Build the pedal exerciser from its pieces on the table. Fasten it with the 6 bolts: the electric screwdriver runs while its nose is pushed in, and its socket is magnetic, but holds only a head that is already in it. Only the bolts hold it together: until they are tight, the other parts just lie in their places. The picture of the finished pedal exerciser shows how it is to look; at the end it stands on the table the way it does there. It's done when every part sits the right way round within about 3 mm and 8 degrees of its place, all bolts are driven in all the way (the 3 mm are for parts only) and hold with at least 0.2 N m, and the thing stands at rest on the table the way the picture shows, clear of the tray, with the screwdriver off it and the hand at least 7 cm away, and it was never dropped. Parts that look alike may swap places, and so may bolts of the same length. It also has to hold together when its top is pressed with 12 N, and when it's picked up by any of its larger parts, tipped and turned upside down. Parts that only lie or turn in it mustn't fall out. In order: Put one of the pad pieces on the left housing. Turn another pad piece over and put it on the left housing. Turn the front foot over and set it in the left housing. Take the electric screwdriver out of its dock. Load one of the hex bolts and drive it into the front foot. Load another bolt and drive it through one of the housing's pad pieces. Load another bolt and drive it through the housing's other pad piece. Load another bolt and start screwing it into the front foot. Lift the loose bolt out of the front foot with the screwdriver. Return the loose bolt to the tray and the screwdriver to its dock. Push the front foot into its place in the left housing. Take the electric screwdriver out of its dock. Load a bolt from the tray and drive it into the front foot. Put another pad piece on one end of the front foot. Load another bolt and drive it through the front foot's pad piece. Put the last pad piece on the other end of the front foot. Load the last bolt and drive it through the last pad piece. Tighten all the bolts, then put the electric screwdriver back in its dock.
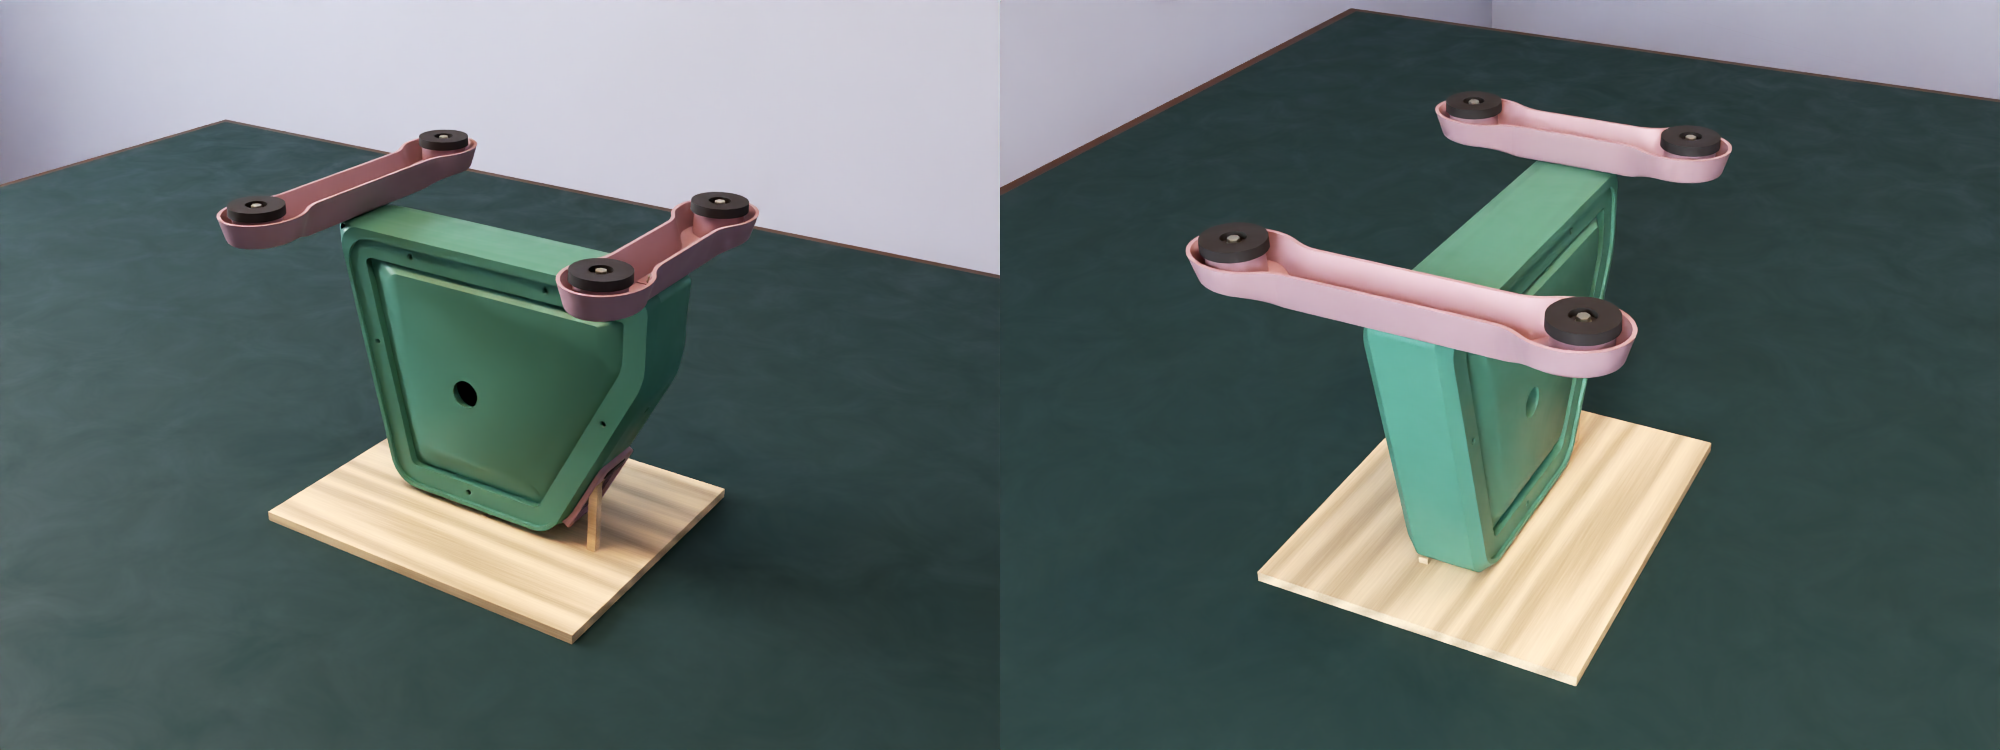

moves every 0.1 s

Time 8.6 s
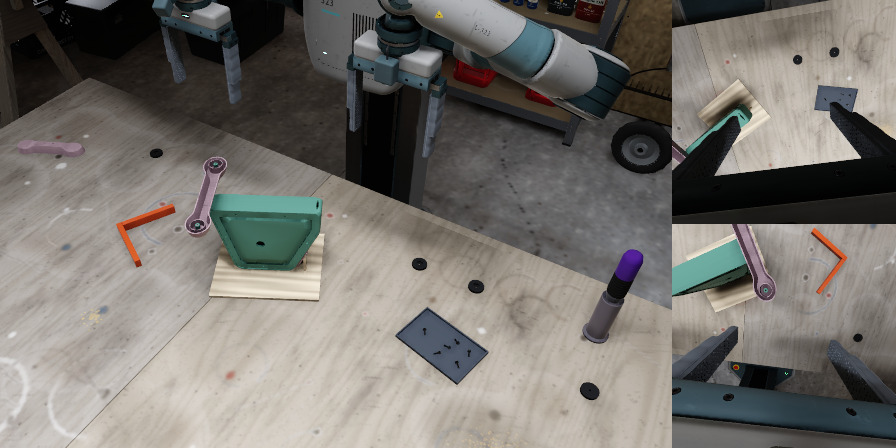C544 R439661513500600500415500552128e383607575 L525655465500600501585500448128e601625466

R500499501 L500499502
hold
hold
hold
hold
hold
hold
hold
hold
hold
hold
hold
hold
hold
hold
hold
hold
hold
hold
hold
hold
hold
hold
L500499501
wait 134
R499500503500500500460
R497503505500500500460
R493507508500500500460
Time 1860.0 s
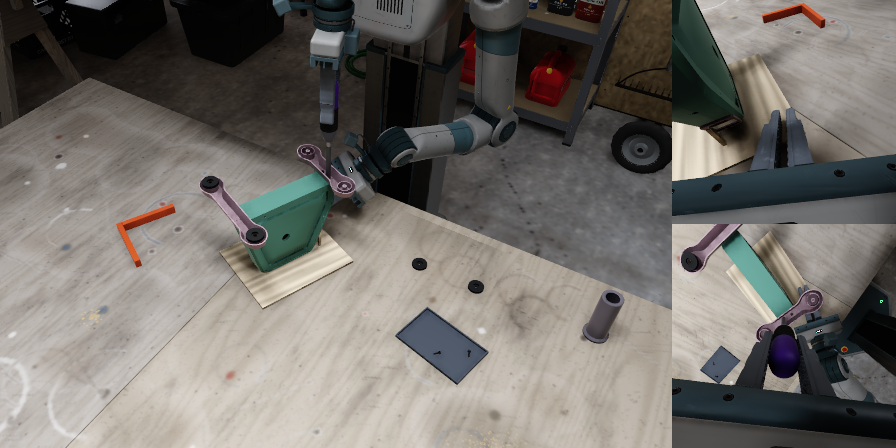C544 R499660490497600497518503598033e426582530 L481738504421556475471501596008e599719571

R497499497
hold
hold
hold
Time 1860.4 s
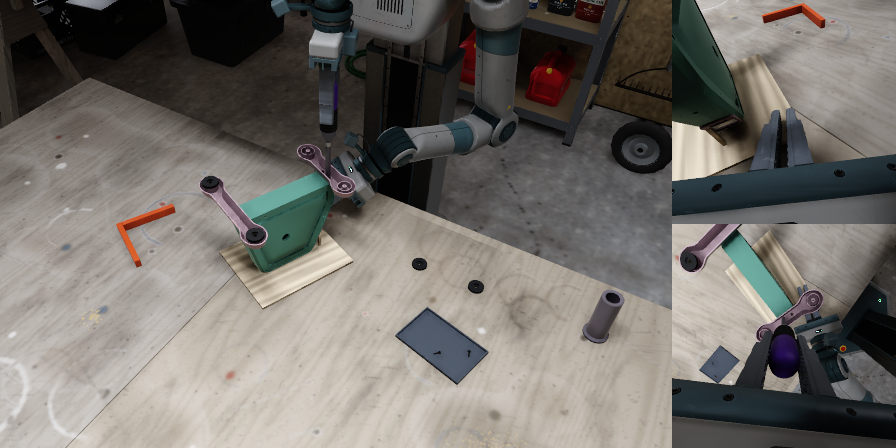C544 R499660490497600498518502598033e425583530 L481738504421556475471501596008e599719571

hold
hold
hold
hold
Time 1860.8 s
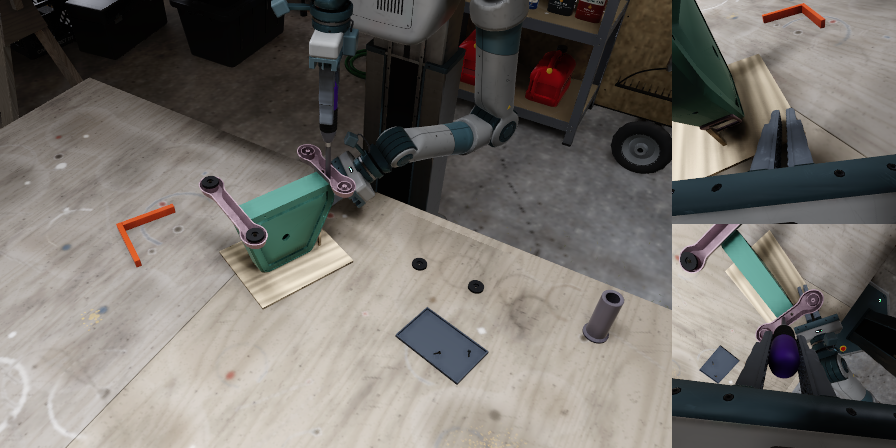C544 R499660490497600498518503598033e425583530 L481738504421556475471501596008e599719571

hold
hold
hold
hold
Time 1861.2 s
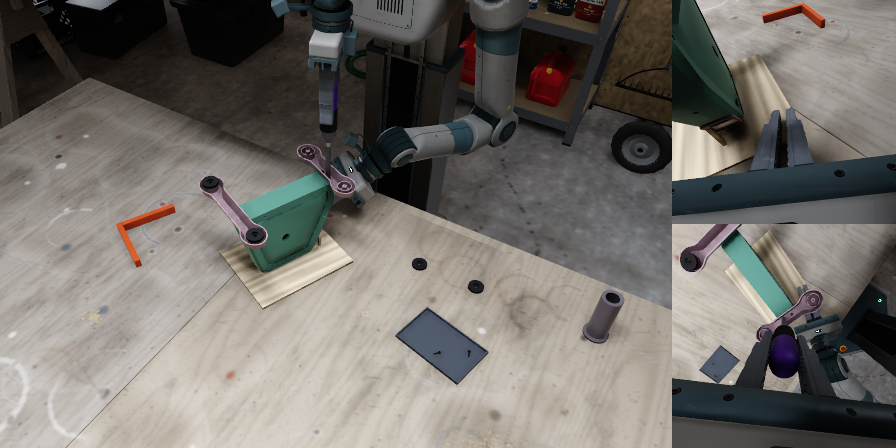C544 R499660490497600498518503598033e425583530 L481738504421556475471501596008e599719571

hold
hold
hold
hold
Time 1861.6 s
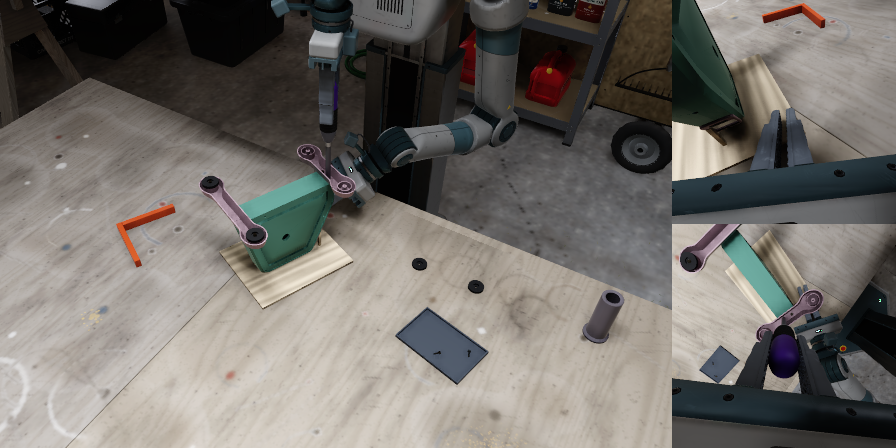C544 R499660490497600498518503598033e425583530 L481738504421556475471501596008e599719571

hold
hold
hold
hold
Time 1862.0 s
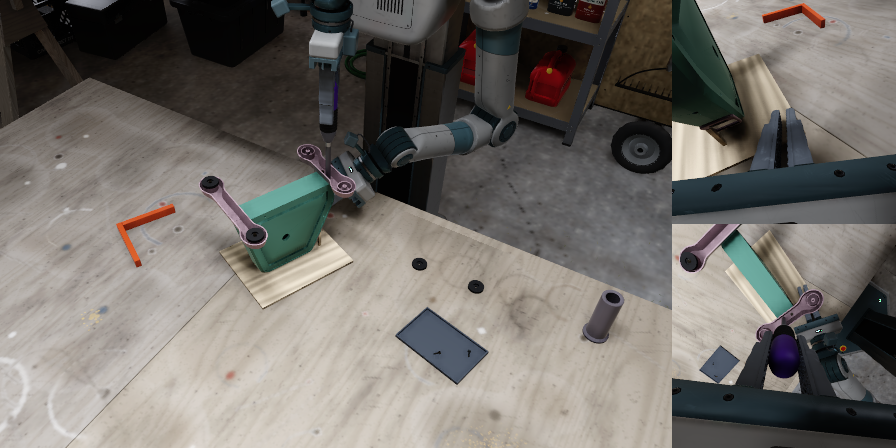C544 R499660490497600498518502598033e425583530 L481738504421556475471501596008e599719571

hold
hold
hold
hold
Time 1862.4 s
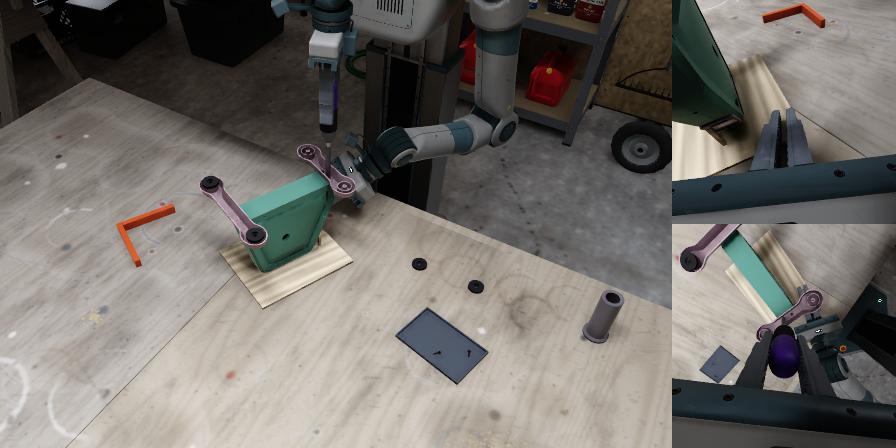C544 R499660490497600498518503598033e425583530 L481738504421556475471501596008e599719571

hold
hold
hold
hold
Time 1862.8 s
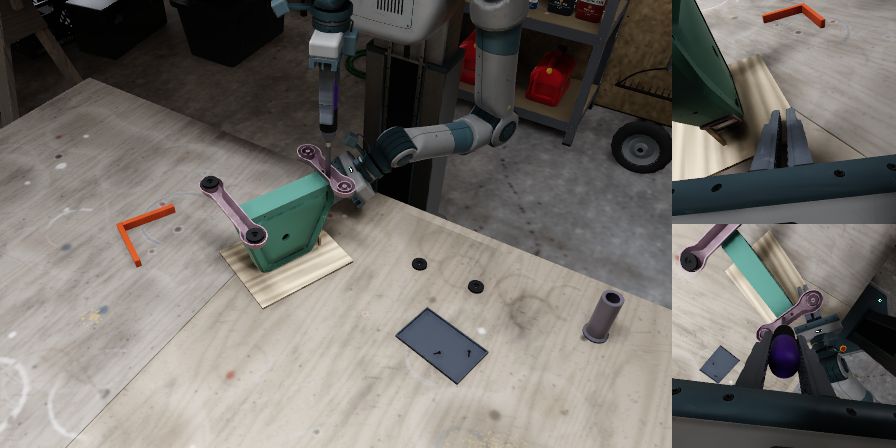C544 R499660490497600498518503598033e425583530 L481738504421556475471501596008e599719571

hold
R499499498503500499500e502499499
R501499498504501503500
R503499497504501504500
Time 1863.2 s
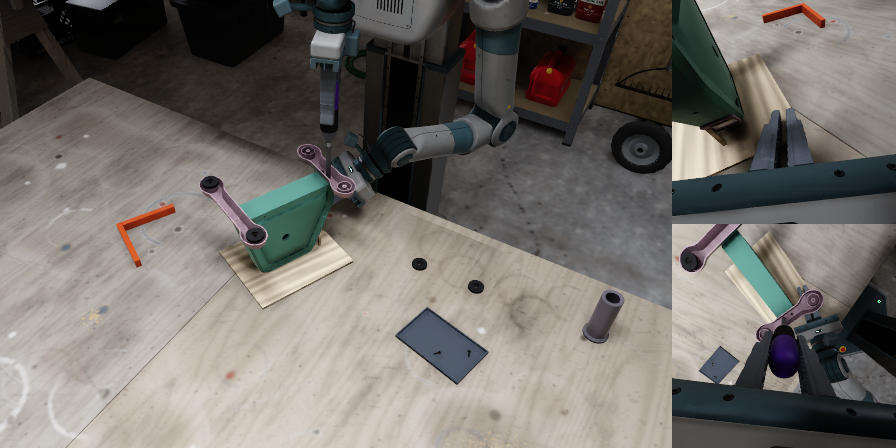C544 R499660490496600498518502598033e426582530 L481738504421556475471501596008e599719571

R505500496504501504500
R504502496
R503504497
R501507498
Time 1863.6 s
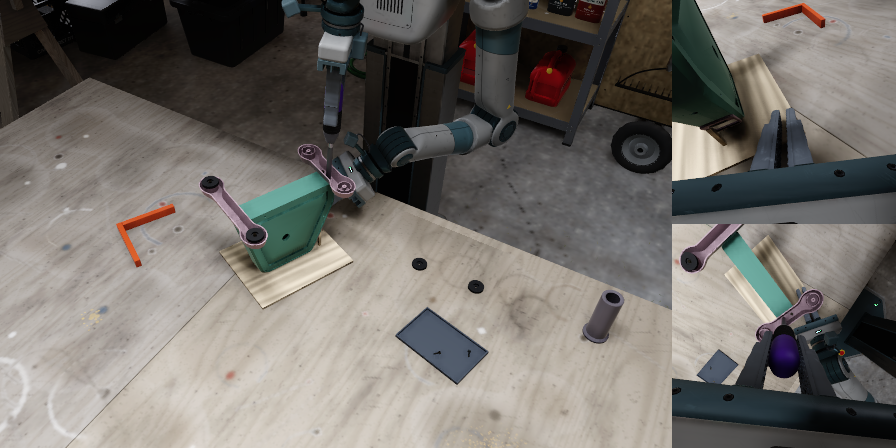C544 R500660489492600500519501598033e431581528 L481738504421556475471501596008e599719571

R500509498
R500509498
R500508498
hold
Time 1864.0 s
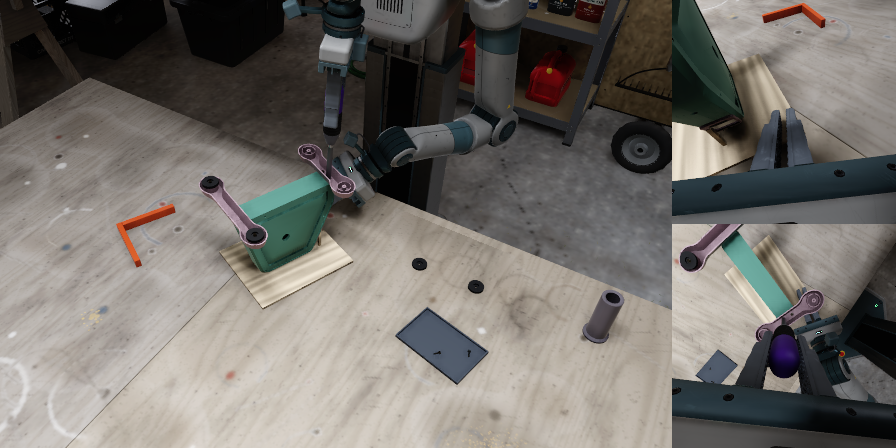C544 R500661489492600500518501598033e431582527 L481738504421556475470501596008e599719571

hold
hold
hold
R499505498502500497500
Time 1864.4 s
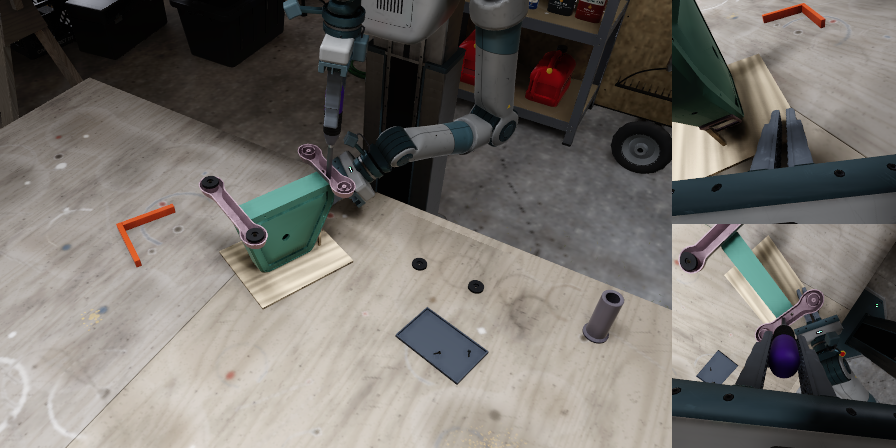C544 R501661489492600500519501598033e431582527 L481738504421556475470501596008e599719571

R497501498501500496500
R495498499500500494500
R493496500500500493500
R493497499500500493500
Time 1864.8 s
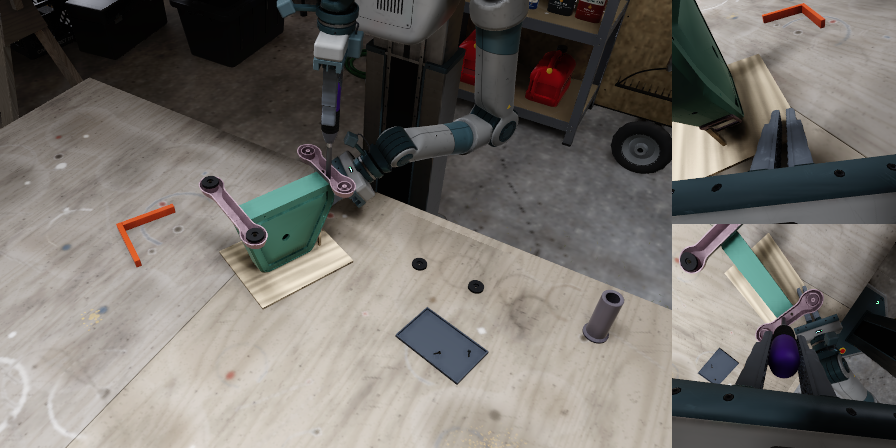C544 R499660490495600499519502598033e428582529 L481738504421556475471501596008e599719571

hold
R497499498
R498499498
hold
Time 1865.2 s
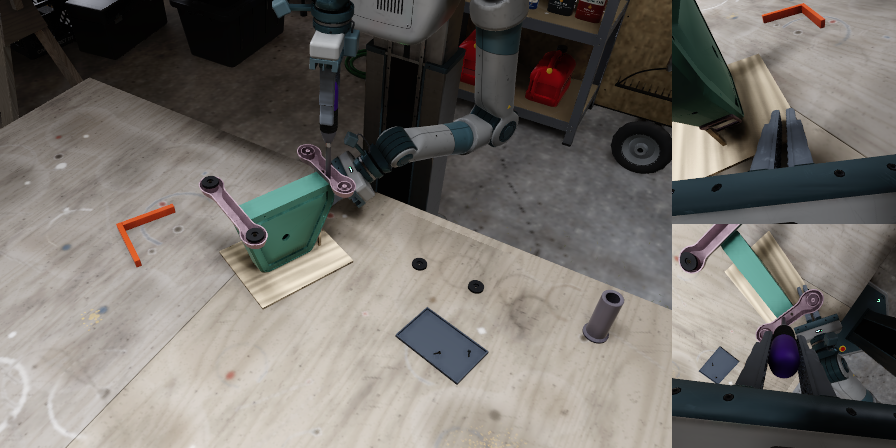C544 R499660490497600499519502598033e426582530 L481738504421556475471500596008e599719571

hold
hold
hold
hold
